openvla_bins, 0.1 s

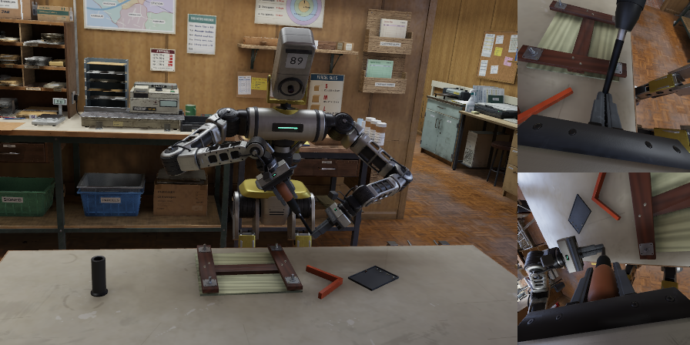R 101 87 1631, 52 80 30, -84 54 3, 34. L 196 212 1678, -77 63 11, -10 -29 95, 2. Base. Camera 1515, 6 -96 -28

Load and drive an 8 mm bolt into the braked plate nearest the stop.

128 128 128 128 128 128 57 128 128 128 127 126 136 0 128 128 128
